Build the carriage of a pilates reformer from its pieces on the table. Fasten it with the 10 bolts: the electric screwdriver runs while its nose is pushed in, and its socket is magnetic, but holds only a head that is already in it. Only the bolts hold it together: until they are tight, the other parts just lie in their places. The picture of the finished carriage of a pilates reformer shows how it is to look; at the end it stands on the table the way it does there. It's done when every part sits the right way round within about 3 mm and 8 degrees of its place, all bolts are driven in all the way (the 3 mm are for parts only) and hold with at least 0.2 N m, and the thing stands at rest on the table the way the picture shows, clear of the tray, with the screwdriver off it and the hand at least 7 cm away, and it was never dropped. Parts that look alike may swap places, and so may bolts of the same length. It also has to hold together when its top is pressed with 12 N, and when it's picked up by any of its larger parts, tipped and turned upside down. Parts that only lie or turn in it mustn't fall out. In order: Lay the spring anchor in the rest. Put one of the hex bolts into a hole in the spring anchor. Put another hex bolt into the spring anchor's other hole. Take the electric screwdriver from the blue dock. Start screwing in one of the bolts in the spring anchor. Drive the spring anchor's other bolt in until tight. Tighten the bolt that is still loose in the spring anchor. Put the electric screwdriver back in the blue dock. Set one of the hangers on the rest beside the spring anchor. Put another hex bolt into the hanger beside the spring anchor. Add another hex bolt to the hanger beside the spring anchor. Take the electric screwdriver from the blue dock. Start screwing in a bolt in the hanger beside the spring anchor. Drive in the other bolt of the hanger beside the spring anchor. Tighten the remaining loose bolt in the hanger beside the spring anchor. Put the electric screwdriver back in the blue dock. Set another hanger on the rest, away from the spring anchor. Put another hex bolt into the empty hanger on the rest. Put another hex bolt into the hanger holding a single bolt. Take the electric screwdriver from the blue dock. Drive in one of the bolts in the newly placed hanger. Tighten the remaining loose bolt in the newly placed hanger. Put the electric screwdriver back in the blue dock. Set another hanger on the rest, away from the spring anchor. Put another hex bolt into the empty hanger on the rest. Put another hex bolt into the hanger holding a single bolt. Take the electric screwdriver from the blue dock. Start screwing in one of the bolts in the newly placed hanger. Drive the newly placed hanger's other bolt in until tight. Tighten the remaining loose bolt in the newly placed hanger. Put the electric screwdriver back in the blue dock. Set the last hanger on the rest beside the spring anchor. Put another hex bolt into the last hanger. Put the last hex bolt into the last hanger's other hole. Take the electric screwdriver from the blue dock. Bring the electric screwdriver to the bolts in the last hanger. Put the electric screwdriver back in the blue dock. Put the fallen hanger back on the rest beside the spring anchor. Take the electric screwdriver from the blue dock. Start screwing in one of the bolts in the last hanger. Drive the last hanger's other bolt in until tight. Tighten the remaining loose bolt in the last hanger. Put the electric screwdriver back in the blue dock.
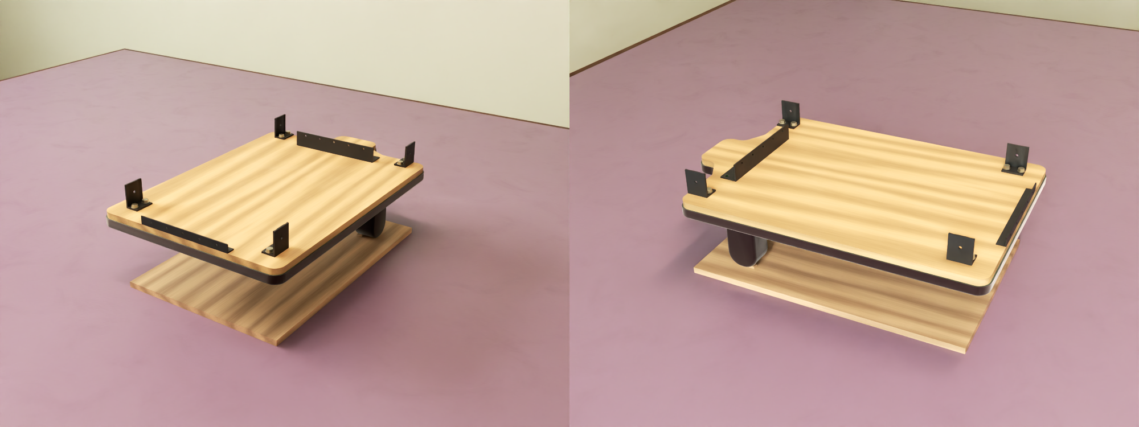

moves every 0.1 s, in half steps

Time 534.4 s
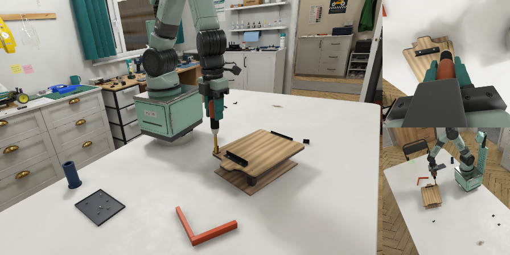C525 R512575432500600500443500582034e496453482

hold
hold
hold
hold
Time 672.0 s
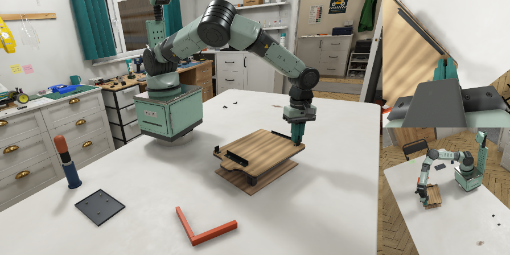C525 R587608441501600500600499507006e518504440

R498502500
hold
R500504500
R500504500500500500514
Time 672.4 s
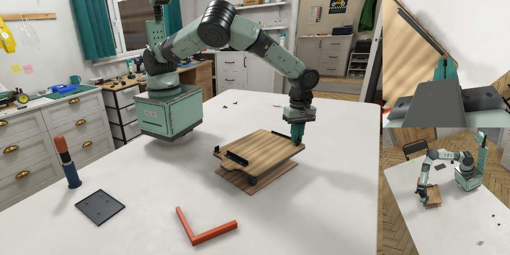C525 R587608441501600500600499507006e518504440

R500502500500500500505
hold
hold
R500496500
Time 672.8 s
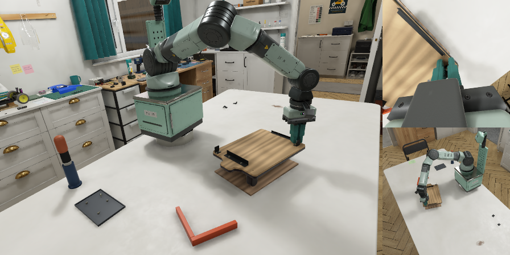C525 R587608441501600500600499507011e518505440

R500490500
R500478500
R500464502
R500464504
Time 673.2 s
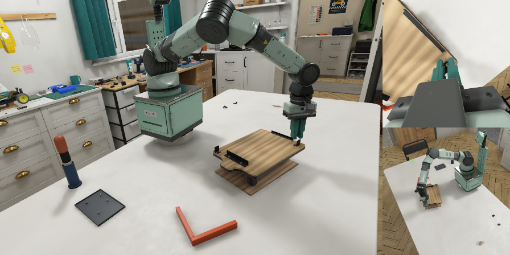C525 R587603441501600500600499507011e517502440

R500480502
hold
hold
hold
Re515476528
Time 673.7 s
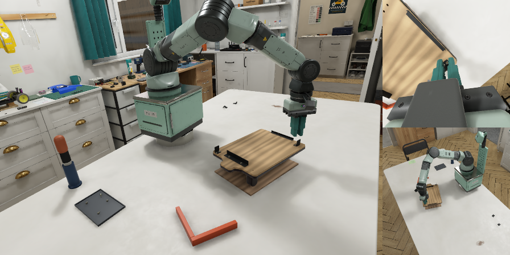C525 R587602441501600500600499507011e517500441

hold
hold
hold
hold
hold
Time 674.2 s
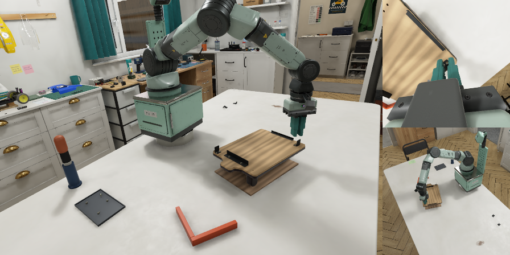C525 R586602441501600500600499507011e519497444

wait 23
R484496496500506500500
R459492490500516500540
R429488481500526500540
R408484477500534500540
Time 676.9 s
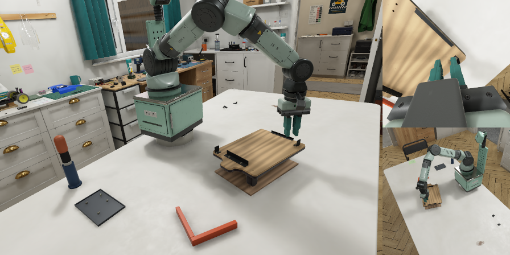C525 R578600439501600499600499497027e513492443

R400482478500536500540
R395482482500538500529
R395484482500538500500
R397486480502536502500
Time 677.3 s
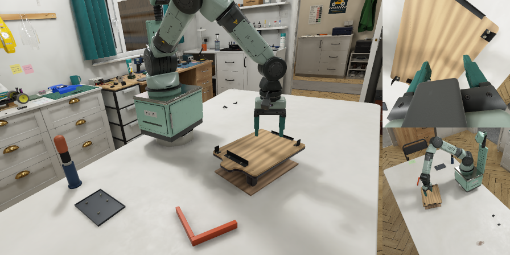C525 R557597435501600499595498470070e500479445

R398486478502538502500
R397486480500538500500
R401484482500538500500
R399482482502538502500
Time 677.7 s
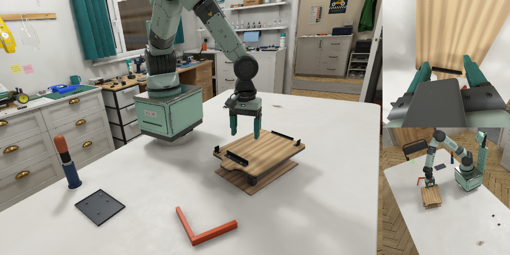C525 R535594432501600499584498445070e488470448

R401482482502538502500
R401484484500536500500
R399486488500538500500
R400486490500536500500
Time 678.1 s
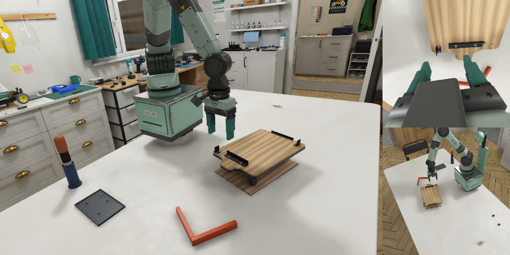C525 R517590429501600499568499426070e476463452

R400484490500536502500
R400484492500536502500
R396484494502538500500
R394484492502538500500
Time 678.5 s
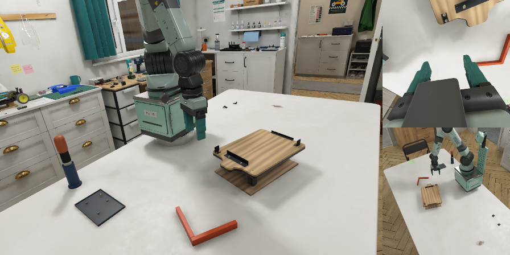C525 R492587427500600499542499409070e464458459

R398484492500536500500
R392484494500538502500
R392484494500538502500
R396484494500538500500
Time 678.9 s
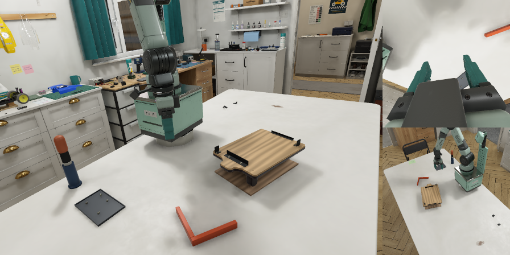C525 R470583426500600499516499401070e454455465

R394484496500538500500
R392486496500538500500
R394486498502536500500
R396484500502536502500
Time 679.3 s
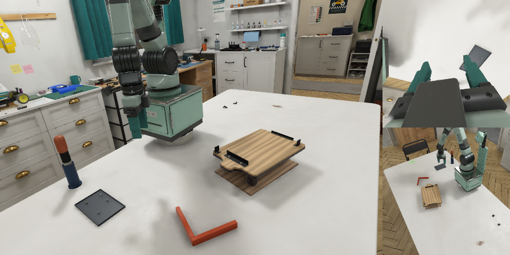C525 R451581426500600499492499400070e445453471

R395484502500538502500e462500522
R394486500500538500500
R393486502500538500500
R393486502500538500500
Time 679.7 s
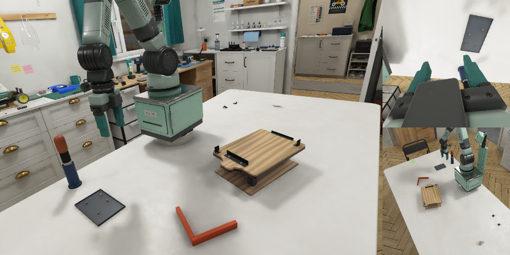C525 R426577427500600500462500408070e437454475

R391486504500538502500
R391486504500538502500
R391486502500536500500
R389486501500538500500
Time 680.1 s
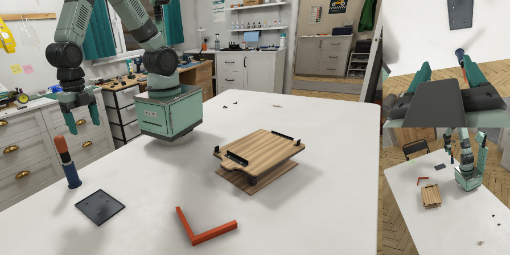C525 R403574428500600500438500422070e430456477

R397488502500536500500
R407490503500532502500
R425496505500526502500
R447498503500518500500
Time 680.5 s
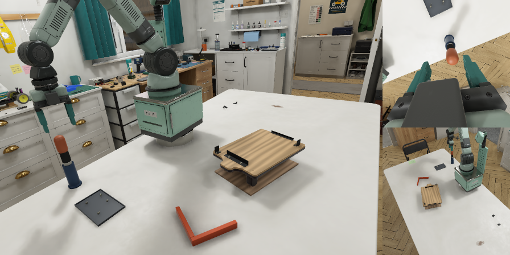C525 R383572429500600500421500438070e422460476

R470500503500510500500
R486500501
hold
hold
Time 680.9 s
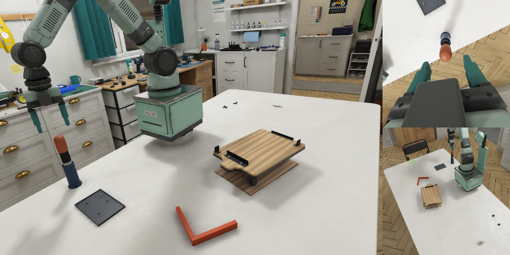C525 R379572429500600500419500442070e421461476

hold
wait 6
R500500502500500500488
R500522502
R500550504
